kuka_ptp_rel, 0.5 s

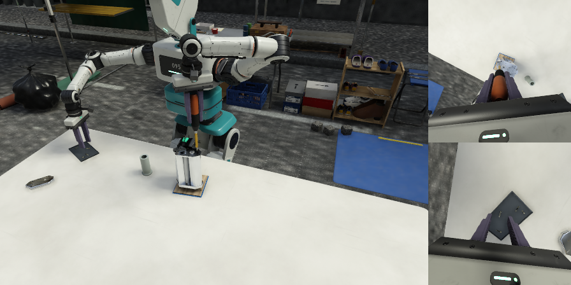R joints 76 65 -90 93 -96 77 -83, 461 -388 41, 0 1 -100, 93 38 0, 46. L joints 148 51 -124 104 -55 96 -86, 396 278 355, 0 0 -100, 77 -64 0, 29. Torso joints 336. Base. Camera 1114 838 887, -68 -45 -58, -54 84 -2

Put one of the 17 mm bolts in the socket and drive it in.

L: PTP_REL {A1 -0.57, A2 1.26, A3 -0.33, A4 1.32, A5 -1.15, A6 -0.68, A7 -0.38}
L: GRIP(19.4)
